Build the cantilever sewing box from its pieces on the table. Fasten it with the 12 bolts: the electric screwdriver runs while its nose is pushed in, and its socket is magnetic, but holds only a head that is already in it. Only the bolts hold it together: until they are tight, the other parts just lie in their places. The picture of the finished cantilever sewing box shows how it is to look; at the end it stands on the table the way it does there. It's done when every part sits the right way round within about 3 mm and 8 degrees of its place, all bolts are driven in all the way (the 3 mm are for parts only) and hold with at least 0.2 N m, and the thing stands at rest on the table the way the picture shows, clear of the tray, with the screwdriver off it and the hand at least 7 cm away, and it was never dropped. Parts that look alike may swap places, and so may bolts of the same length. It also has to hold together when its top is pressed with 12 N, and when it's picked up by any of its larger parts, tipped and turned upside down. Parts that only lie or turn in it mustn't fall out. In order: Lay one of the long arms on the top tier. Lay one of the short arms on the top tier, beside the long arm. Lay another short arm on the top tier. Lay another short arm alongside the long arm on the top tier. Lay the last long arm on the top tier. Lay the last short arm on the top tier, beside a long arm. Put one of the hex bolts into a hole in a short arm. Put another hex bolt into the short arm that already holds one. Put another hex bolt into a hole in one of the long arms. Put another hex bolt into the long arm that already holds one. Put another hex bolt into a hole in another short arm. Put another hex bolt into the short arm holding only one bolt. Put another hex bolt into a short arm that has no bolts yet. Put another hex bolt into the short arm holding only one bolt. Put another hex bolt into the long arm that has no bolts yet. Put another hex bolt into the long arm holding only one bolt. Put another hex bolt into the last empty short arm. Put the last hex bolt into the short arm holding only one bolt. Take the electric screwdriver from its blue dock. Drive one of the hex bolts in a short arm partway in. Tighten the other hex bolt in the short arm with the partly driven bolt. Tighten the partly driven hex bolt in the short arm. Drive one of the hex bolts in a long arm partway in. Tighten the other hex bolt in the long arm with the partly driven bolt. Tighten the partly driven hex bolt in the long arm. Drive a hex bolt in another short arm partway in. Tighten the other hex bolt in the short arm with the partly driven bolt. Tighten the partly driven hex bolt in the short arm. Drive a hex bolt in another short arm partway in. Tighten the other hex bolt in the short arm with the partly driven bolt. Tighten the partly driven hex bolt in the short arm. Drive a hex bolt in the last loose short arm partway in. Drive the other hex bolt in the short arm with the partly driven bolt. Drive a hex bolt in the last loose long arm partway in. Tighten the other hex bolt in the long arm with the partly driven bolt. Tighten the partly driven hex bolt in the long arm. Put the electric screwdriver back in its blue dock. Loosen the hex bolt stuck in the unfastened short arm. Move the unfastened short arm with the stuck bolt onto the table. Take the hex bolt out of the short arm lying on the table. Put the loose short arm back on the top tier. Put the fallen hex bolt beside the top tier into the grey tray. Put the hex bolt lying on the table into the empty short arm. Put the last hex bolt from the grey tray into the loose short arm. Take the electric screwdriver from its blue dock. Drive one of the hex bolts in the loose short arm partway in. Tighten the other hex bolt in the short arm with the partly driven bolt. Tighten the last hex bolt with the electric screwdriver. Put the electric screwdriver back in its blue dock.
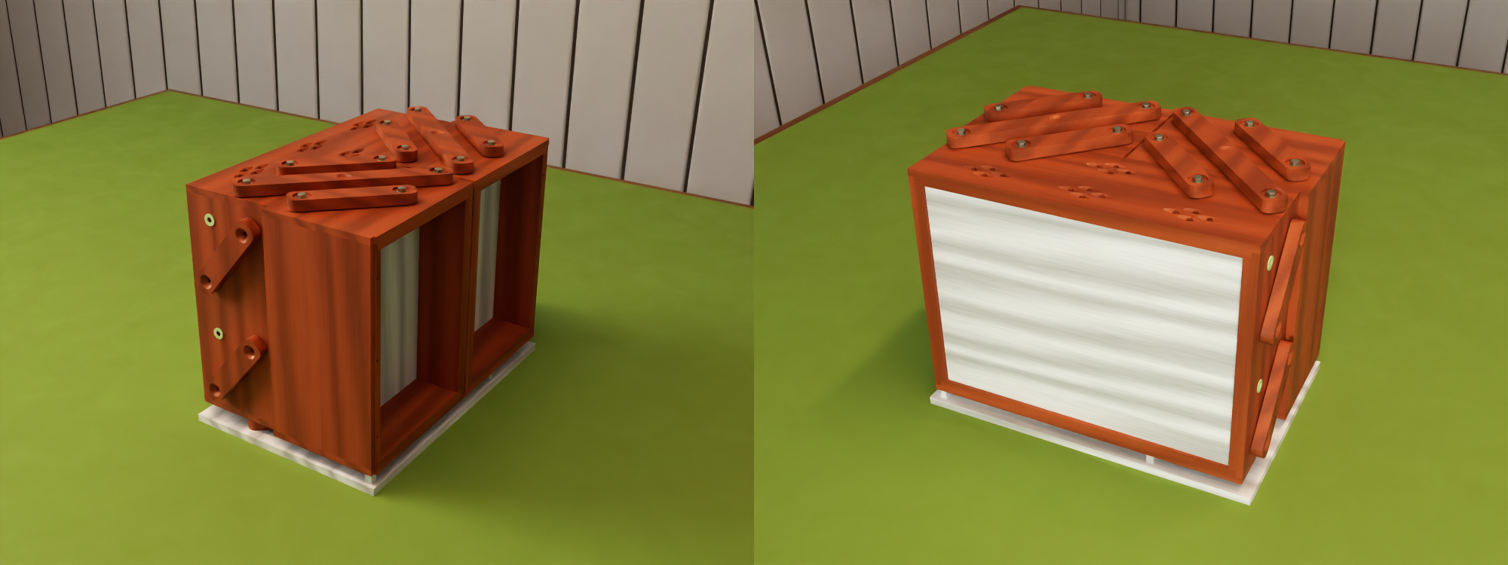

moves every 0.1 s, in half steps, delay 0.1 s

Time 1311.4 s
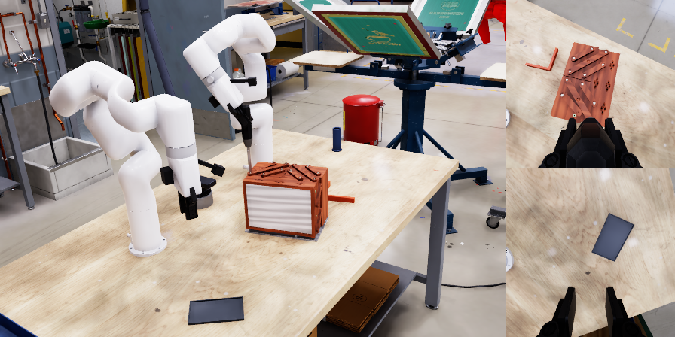C523 R446658557500600499544499410034e369591631 L484631657553584493487500401032e486587761

L500500500
hold
hold
hold
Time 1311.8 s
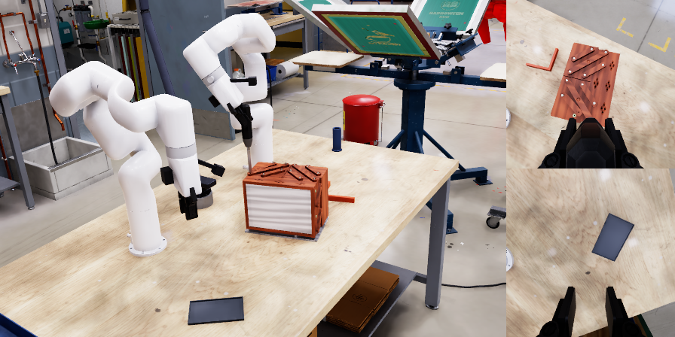C523 R446658557500600499544499410034e369591631 L484631657553584493487500401032e486587761

hold
hold
L500504502
L500510502
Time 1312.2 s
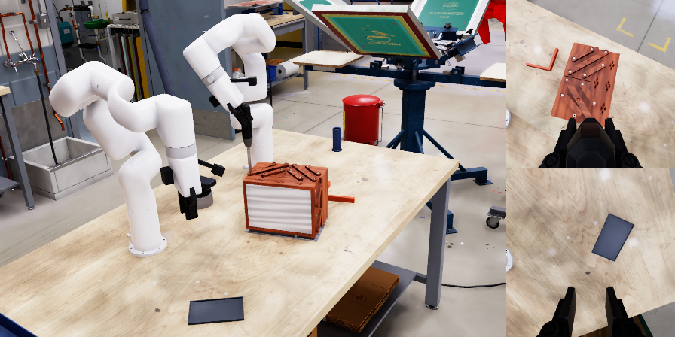C523 R446658557500600499544499410034e369591631 L484631657553584493487500401032e486587761

L500514502
L500512502
hold
L500510502
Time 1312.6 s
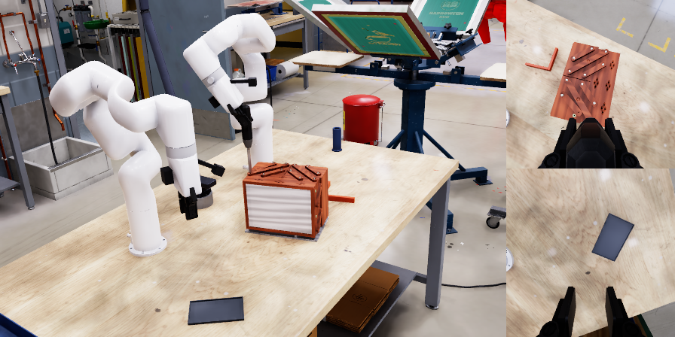C523 R446658557500600499544499410034e369591631 L484632657553584493487500401032e486587761

hold
hold
hold
L502510502
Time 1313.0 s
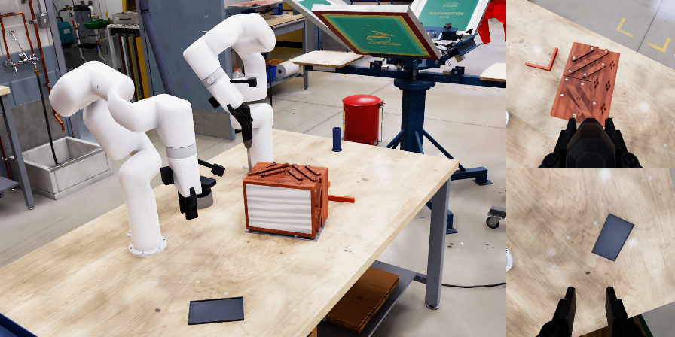C523 R446658557500600499544499410034e369591631 L483632657553584493487499401032e486587762

hold
hold
hold
hold
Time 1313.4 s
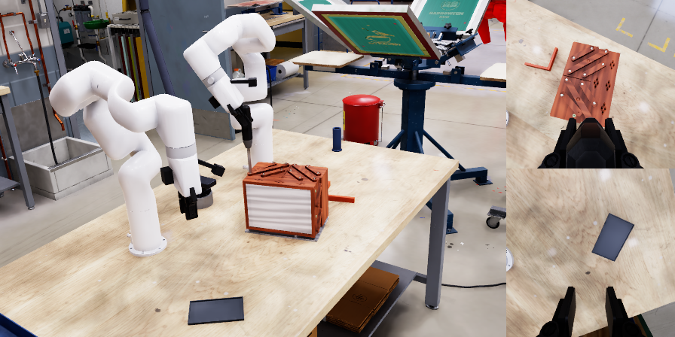C523 R446658557500600499544499410034e369591631 L484632657553584493487499401032e486587762

L500510502
hold
L500506500
L500500500
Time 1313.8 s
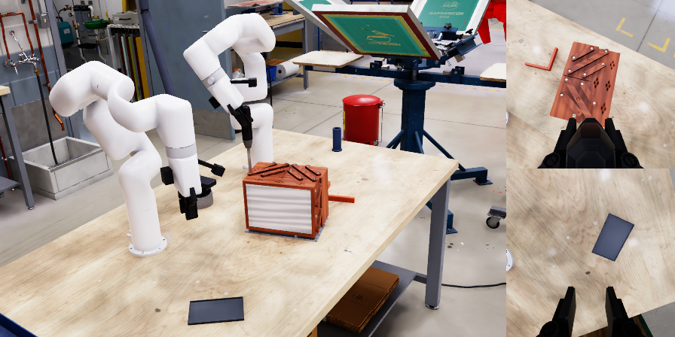C523 R446658557500600499544499410034e369591631 L484632657553584492487499401032e486587762

L500496498
L500494500
L500496498
hold
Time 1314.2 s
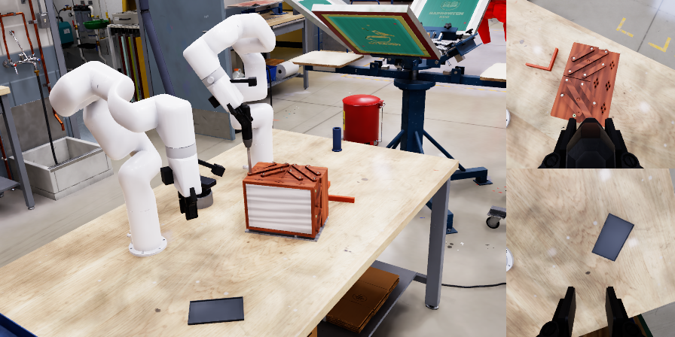C523 R446658557500600499544499410034e369591631 L484631657553584493487500401032e486587761

hold
hold
hold
hold
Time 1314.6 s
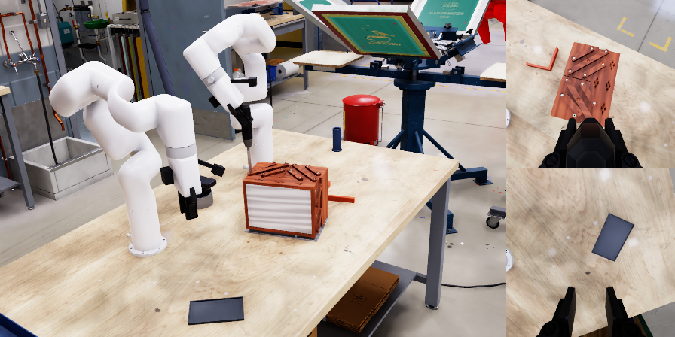C523 R446658557500600499544499410034e369591631 L484631657553585494487500401032e486587761

hold
L498488502
L500480502
L504470504
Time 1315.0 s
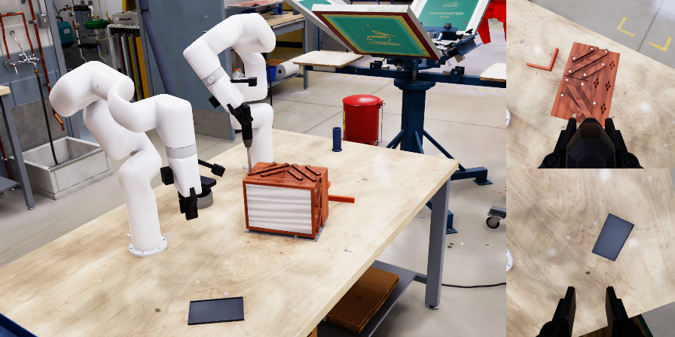C523 R446658557500600499544499410034e369591631 L484631657553585494487500401032e486587761

L515472505502504500500
L538476514500512500500
L561480526500520500500
L580488535500524500500
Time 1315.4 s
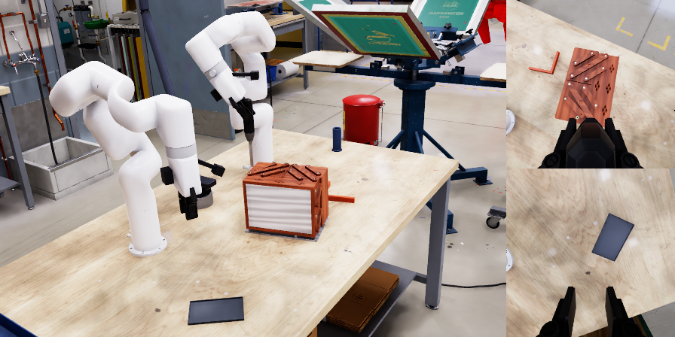C523 R446658557500600499544499410034e369591631 L487626658552585492483501401032e486587764

L590494538500526500500
L586494538498528500500
L582494536500526500500e489520575
L567496532500522500500
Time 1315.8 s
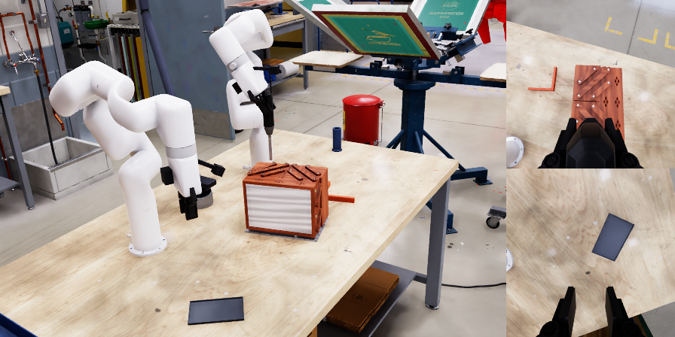C523 R446658557500600499544499410034e369591631 L504625665550585483466501406032e484589781

L550498523500516500500
L527498513
L511498505500504500500
hold
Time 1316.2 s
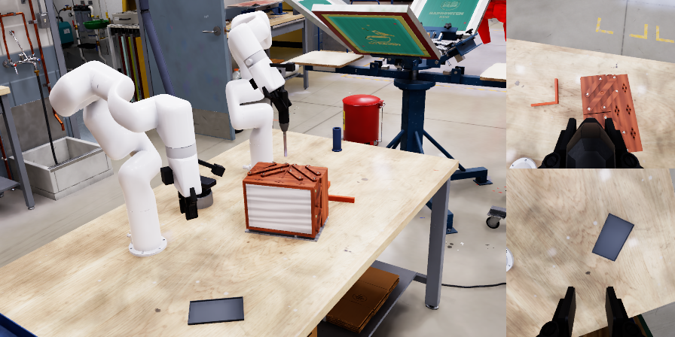C523 R446658557500600499544499410034e369591631 L515624671548585477455501411032e483592790

hold
hold
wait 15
L498502500
L498508500
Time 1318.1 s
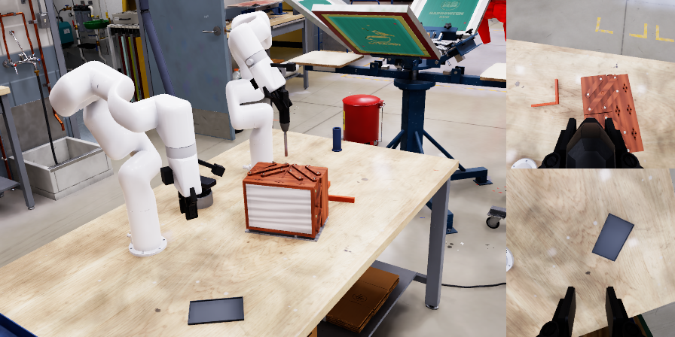C523 R446658557500600499544499410034e369591631 L515624671547585477454501411032e483592790

L498516498
L498516498
L498516500
L500512500
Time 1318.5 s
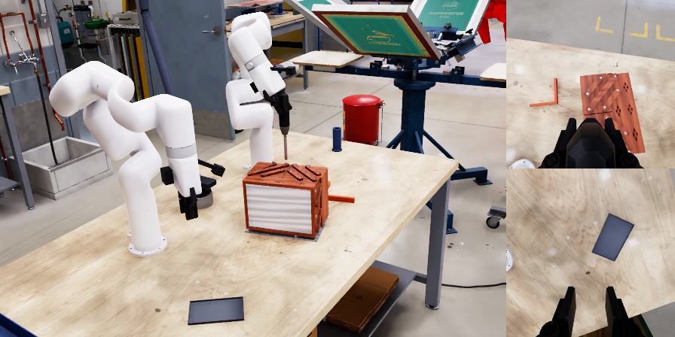C523 R446658557500600499544499410034e369591631 L514628670547585477454501411032e483592791

L500508500
L500506500
L500504500
hold
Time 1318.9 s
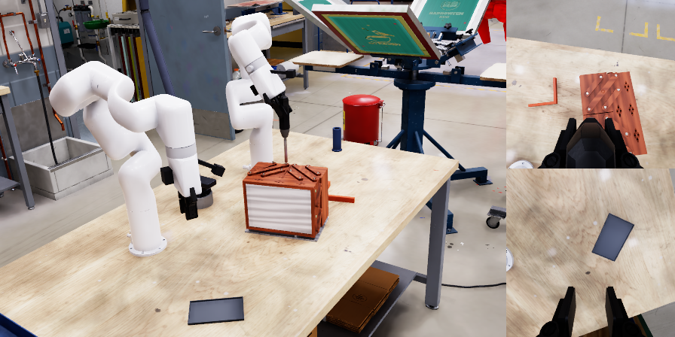C523 R446658557500600499544499410034e369591631 L514630670547585477454501411032e483592791

L500502502
L498504502
hold
L500506500
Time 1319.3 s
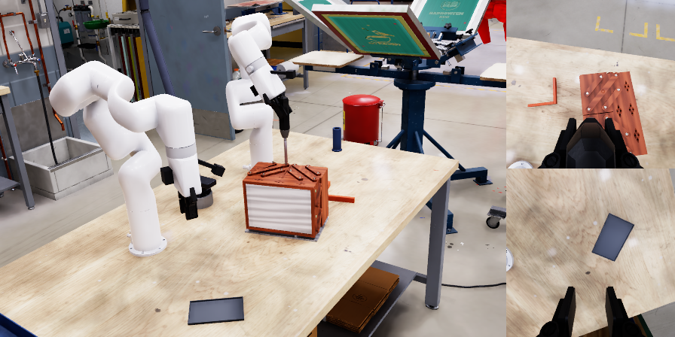C523 R446658557500600499544499410034e369591631 L514630670548585476454501411032e483592791

hold
hold
hold
L500504500
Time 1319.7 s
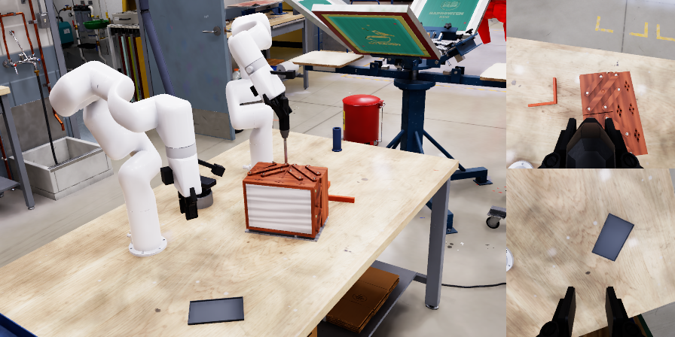C523 R446658557500600499544499410034e369591631 L514630670547585476454501411032e483592791

L500502500
hold
hold
hold
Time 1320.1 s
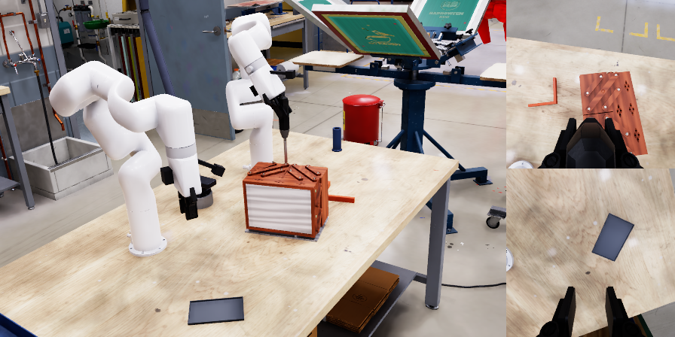C523 R446658557500600499544499410034e369591631 L514630670548585476454501411032e483592791

hold
hold
L500502500
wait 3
Le510498501
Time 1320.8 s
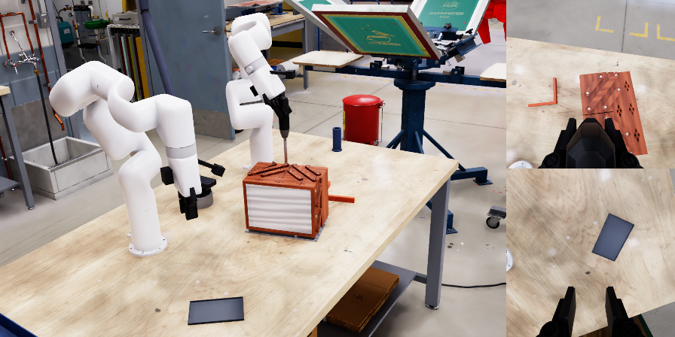C523 R446658557500600499544499410034e369591631 L514630670548585477454501411032e483592791

hold
hold
hold
L500500500
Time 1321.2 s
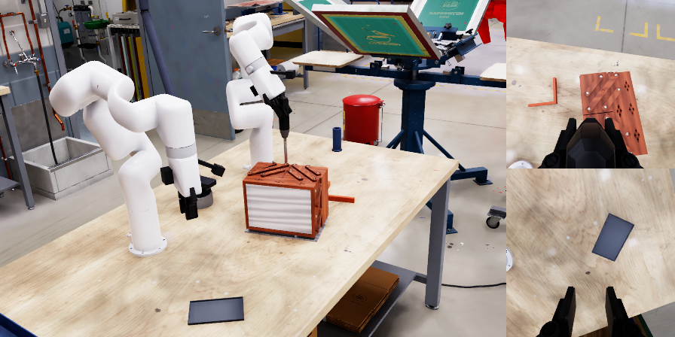C523 R446658557500600499544499410034e369591631 L514630670548585476454501411032e484592791

hold
hold
hold
hold
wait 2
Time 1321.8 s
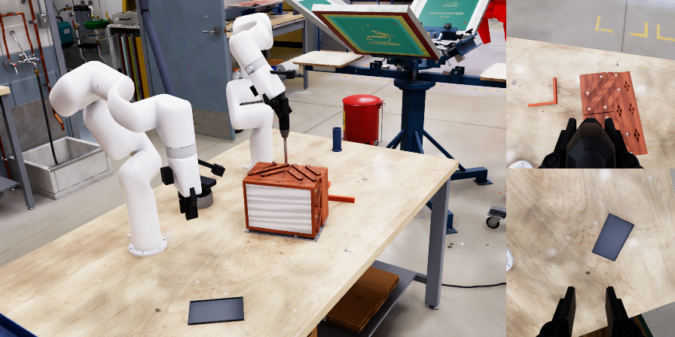C523 R446658557500600499544499410034e369591631 L514630670547585476454501411032e484592791

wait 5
L500500502
hold
hold
L498500502
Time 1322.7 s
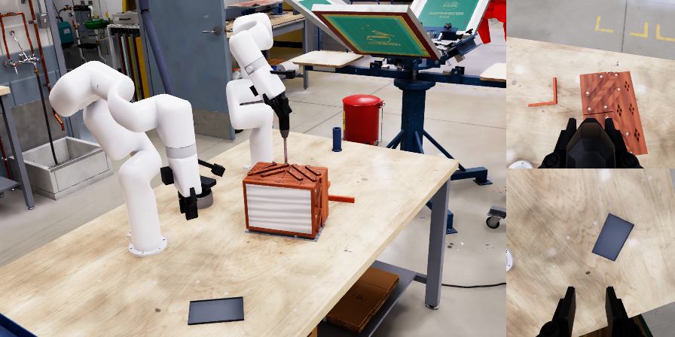C523 R446658557500600499544499410034e369591631 L514630671547585476454501411032e484592792

hold
L498502502
hold
hold
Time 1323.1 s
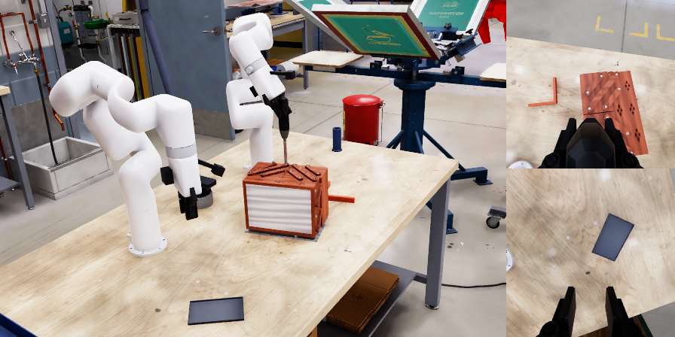C523 R446658557500600499544499410034e369591631 L514631671548585476454501411032e484592792

L500500500
hold
L500502500
L500504500
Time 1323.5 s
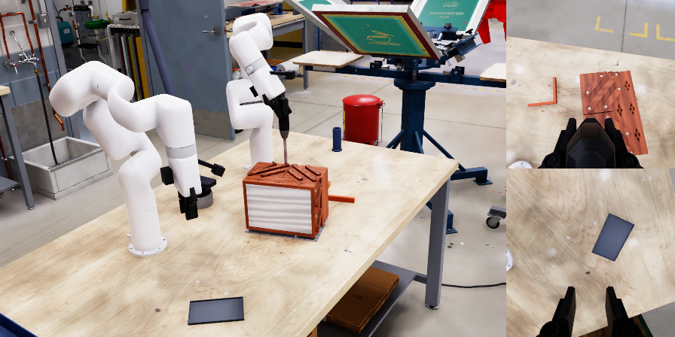C523 R446658557500600499544499410034e369591631 L514631671548585476454501411032e484592792

hold
hold
hold
hold
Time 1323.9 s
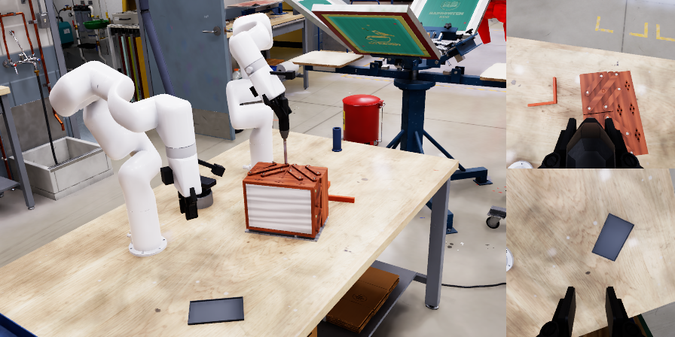C523 R446658557500600499544499410034e369591631 L514631671548585476454501411032e484592792

hold
hold
hold
hold
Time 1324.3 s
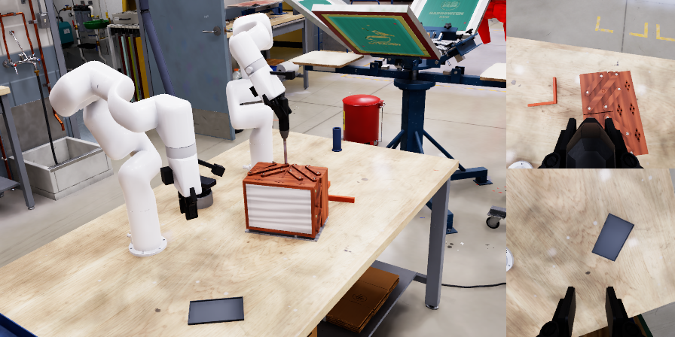C523 R446658557500600499544499410034e369591631 L514631671548585476454501411032e484592792

hold
hold
hold
hold
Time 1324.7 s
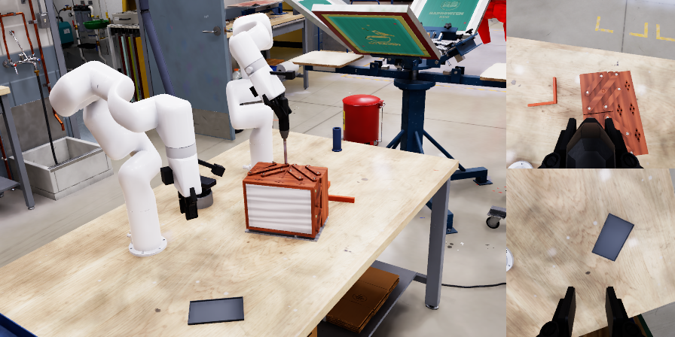C523 R446658557500600499544499410034e369591631 L514631671548585476454501411032e484592792

L502502500
hold
hold
L500502500
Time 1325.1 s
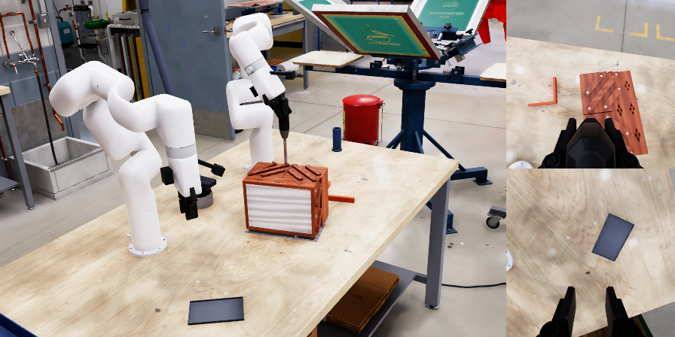C523 R446658557500600499544499410034e369591631 L514631671547585476454501411032e484592792

hold
hold
hold
hold
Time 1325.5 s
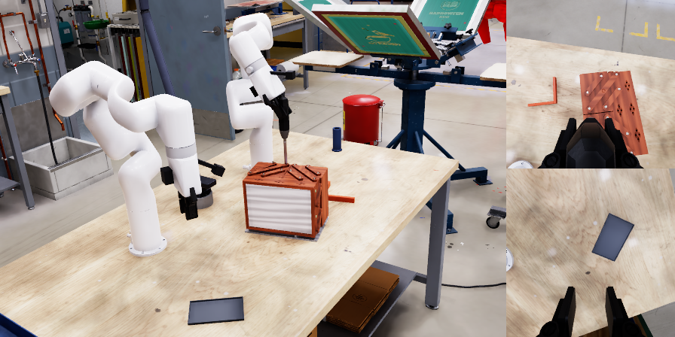C523 R446658557500600499544499410034e369591631 L514631671547585476454501411032e484592792

hold
hold
hold
L500500502
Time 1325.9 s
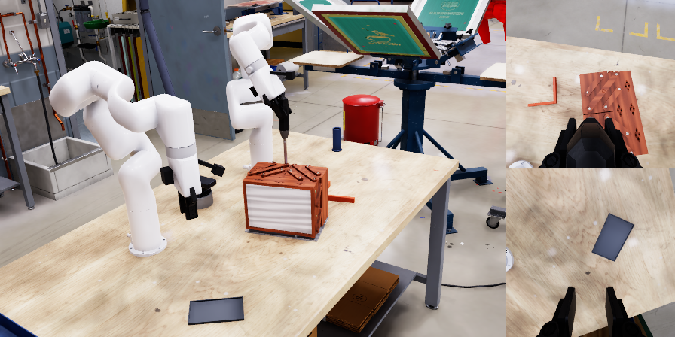C523 R446658557500600499544499410034e369591631 L514631671547585476454501411032e484592792

hold
hold
hold
hold
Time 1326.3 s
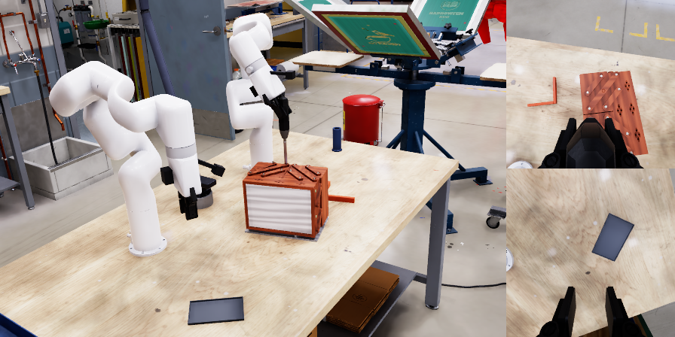C523 R446658557500600499544499410034e369591631 L514631671547585476454500411032e484592792

hold
hold
hold
hold
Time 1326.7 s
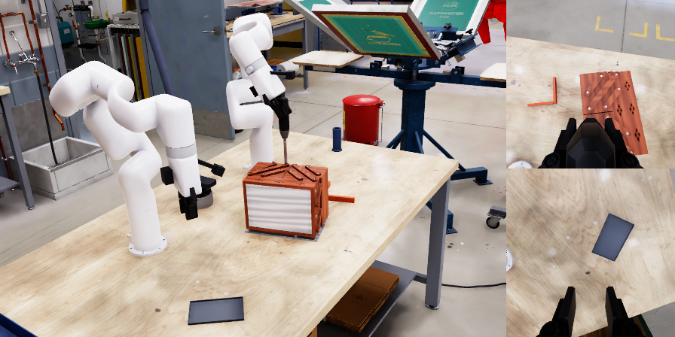C523 R446658557500600499544499410034e369591631 L514631671547585476454500411032e484592792

hold
hold
Le508498497
hold
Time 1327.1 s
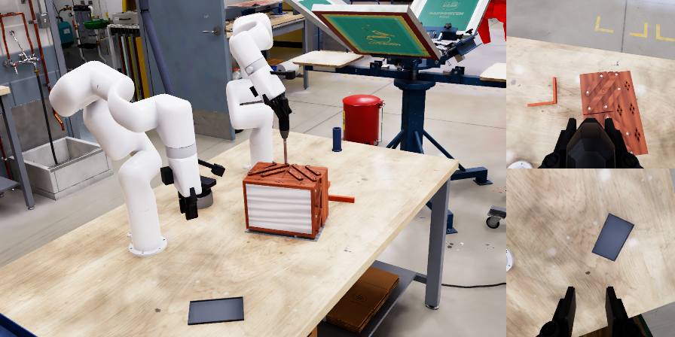C523 R446658557500600499544499410034e369591631 L514631671547585476454500411032e484592792

L500502500
L500504500
L500508502
L500512502
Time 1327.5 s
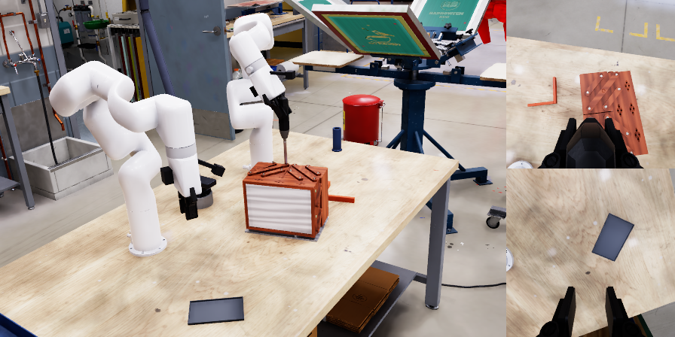C523 R446658557500600499544499410034e369591631 L514631671548585476454500411032e485592792

L500514504
L500514502
hold
L502512502
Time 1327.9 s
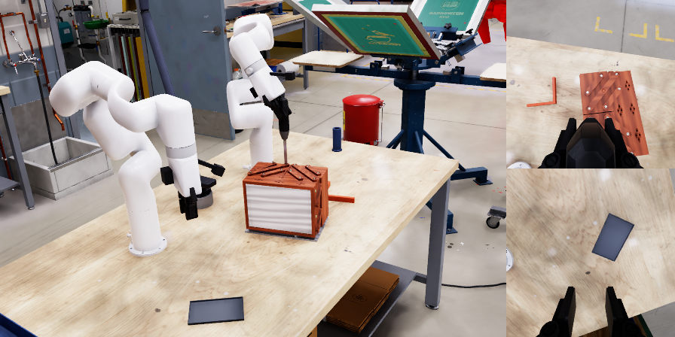C523 R446658557500600499544499410034e369591631 L514632671548584475454500411032e485592793

L502512502
hold
hold
hold
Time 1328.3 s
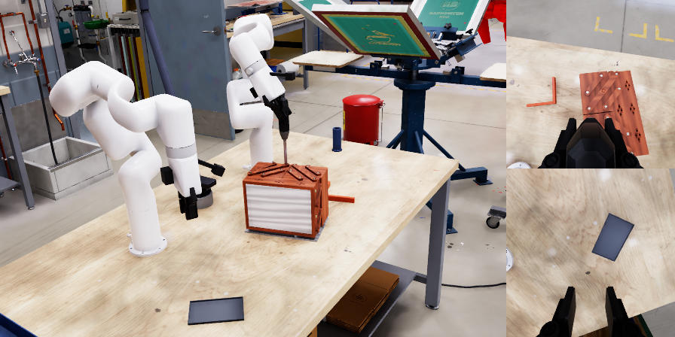C523 R446658557500600499544499410034e369591631 L514632671548584475454500411032e485592793

L502512500
hold
hold
hold
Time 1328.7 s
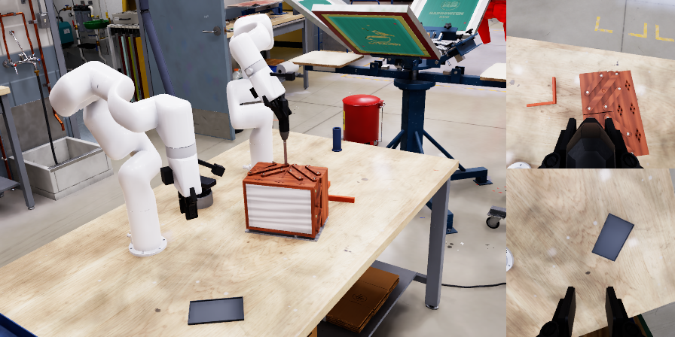C523 R446658557500600499544499410034e369591631 L514632671548585476454500411032e485592793

L500506500
L500500500
L500498498
hold
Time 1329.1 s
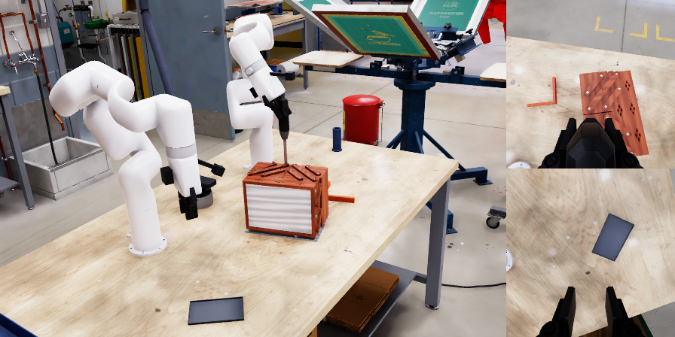C523 R446658557500600499544499410034e369591631 L514632671548584476454500411032e485592792

L500500498
L500500500
hold
hold
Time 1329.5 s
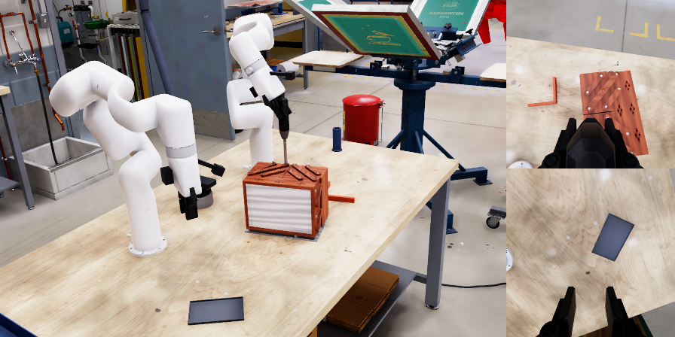C523 R446658557500600499544499410034e369591631 L514631671548585476454501411032e485592792

hold
hold
L500502500
L500506502
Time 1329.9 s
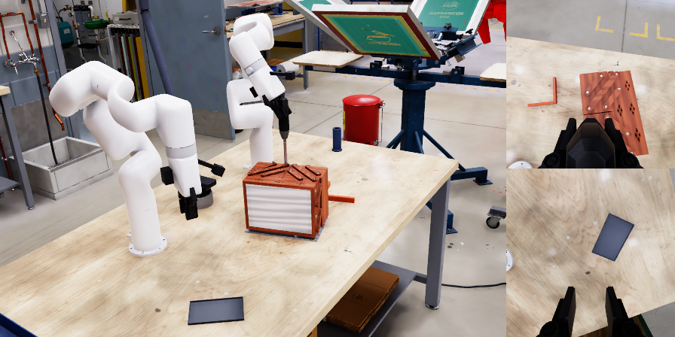C523 R446658557500600499544499410034e369591631 L514631671548585476454501411032e485592792

L500514502
L500516502
L502514502
L502512502
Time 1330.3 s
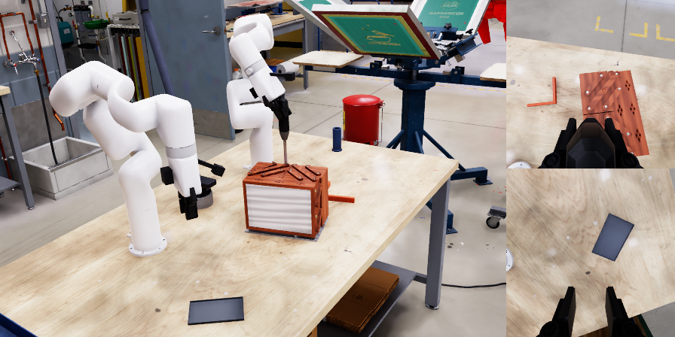C523 R446658557500600499544499410034e369591631 L514632671548584476454500411032e485592792

L502512502
hold
hold
hold
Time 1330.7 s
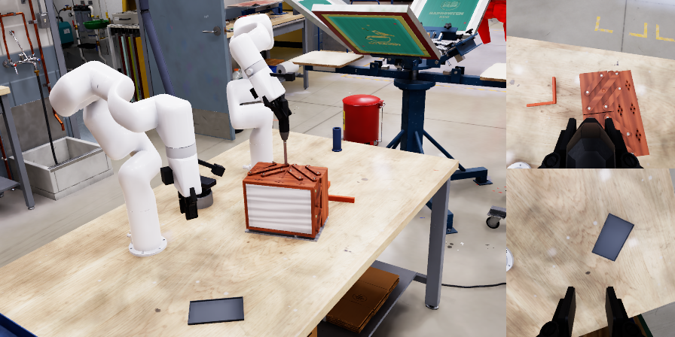C523 R446658557500600499544499410034e369591631 L514632671548584476454500411032e485592793

L502512502
hold
hold
hold
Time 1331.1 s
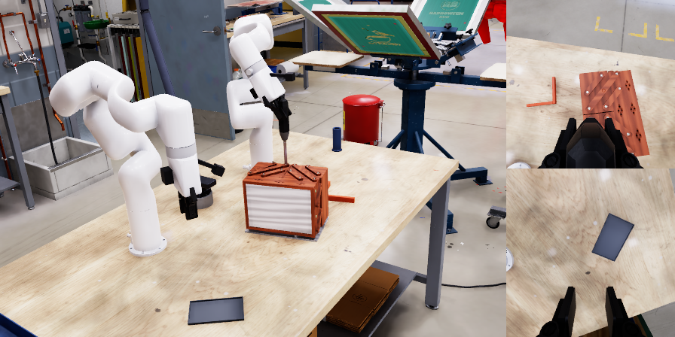C523 R446658557500600499544499410034e369591631 L514632671548584475454500411032e485592793

L500512502
hold
hold
L502512500
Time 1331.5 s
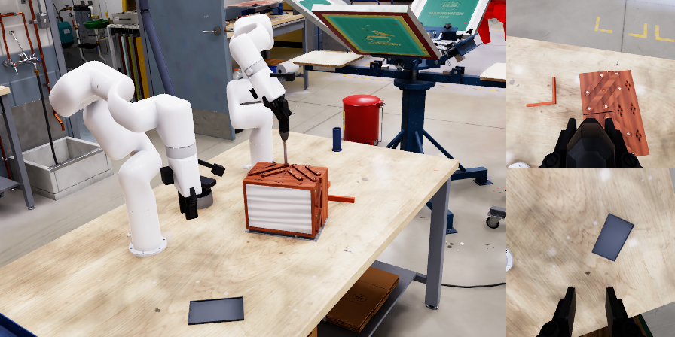C523 R446658557500600499544499410034e369591631 L514633671548584475454500411032e485592793

hold
hold
L502512502
hold
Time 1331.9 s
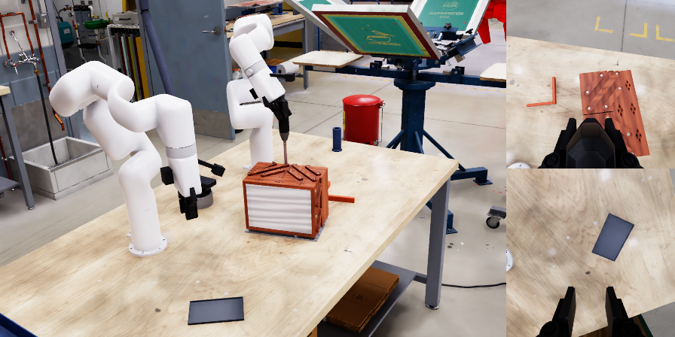C523 R446658557500600499544499410034e369591631 L514633671548584476454500411032e485592793

hold
hold
hold
L502512502
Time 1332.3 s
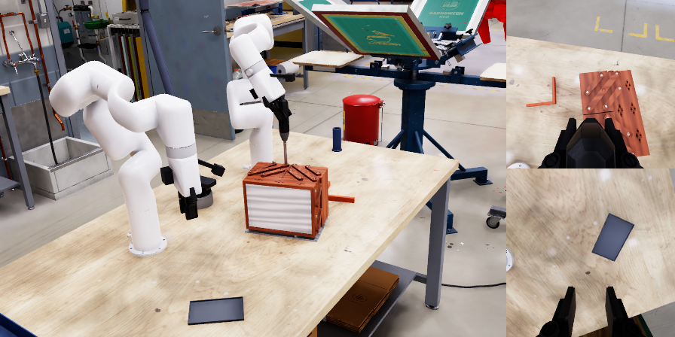C523 R446658557500600499544499410034e369591631 L514633671548584475454500411032e485592793

hold
hold
hold
hold
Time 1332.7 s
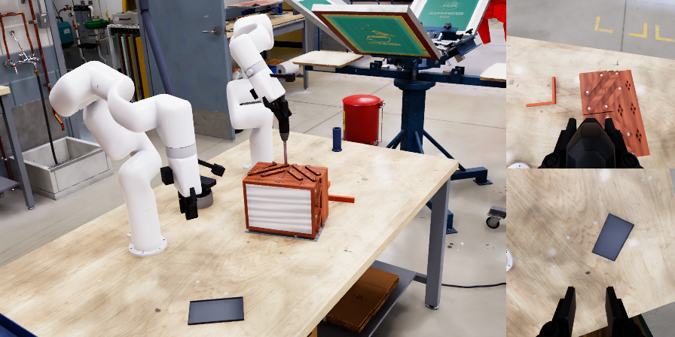C523 R446658557500600499544499410034e369591631 L514633671548584475454500411032e485592793

hold
hold
hold
hold
